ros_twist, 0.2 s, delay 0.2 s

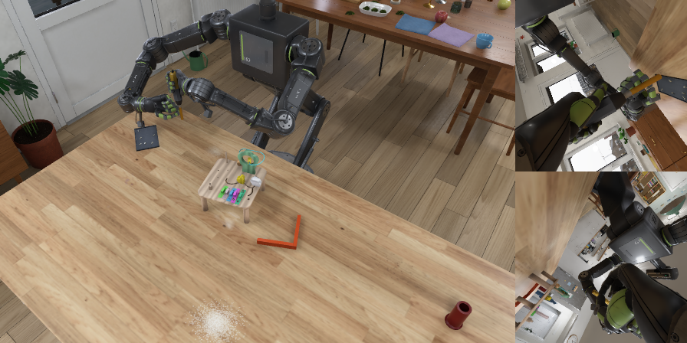R 462 -133 930, 26 96 7, -96 26 -1, 0, tips 18 40 106, 19 53 108, 7 43 69, -10 41 61, -21 40 56. L 481 -143 1057, 49 -82 -30, 87 49 8, 0, tips 65 -96 79, 21 -33 76, 5 -29 62, -11 -28 57, -27 -37 67. Base. Camera 1253 895 1890, -55 -43 -71, -60 80 -2

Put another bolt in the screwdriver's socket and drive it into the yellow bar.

right_twist: {linear: {x: 0.001, y: 0.003, z: 0.002}, angular: {x: 0.01, y: 0.02, z: 0.00}}
right_gripper: {position: 0.000}
right_thumb: {thumb_x: 0.000, thumb_y: 0.000, thumb_z: 0.000}
right_index: {index_x: 0.000, index_y: 0.000, index_z: 0.000}
right_middle: {middle_x: 0.000, middle_y: 0.000, middle_z: 0.000}
right_ring: {ring_x: 0.000, ring_y: 0.000, ring_z: 0.000}
right_little: {little_x: 0.000, little_y: 0.000, little_z: 0.000}
left_twist: {linear: {x: 0.000, y: 0.000, z: 0.000}, angular: {x: 0.00, y: 0.00, z: 0.00}}
left_gripper: {position: 0.000}
left_thumb: {thumb_x: 0.000, thumb_y: 0.000, thumb_z: 0.000}
left_index: {index_x: 0.000, index_y: 0.000, index_z: 0.000}
left_middle: {middle_x: 0.000, middle_y: 0.000, middle_z: 0.000}
left_ring: {ring_x: 0.000, ring_y: 0.000, ring_z: 0.000}
left_little: {little_x: 0.000, little_y: 0.000, little_z: 0.000}
cmd_vel: {linear: {x: 0.000, y: 0.000}, angular: {z: 0.00}}
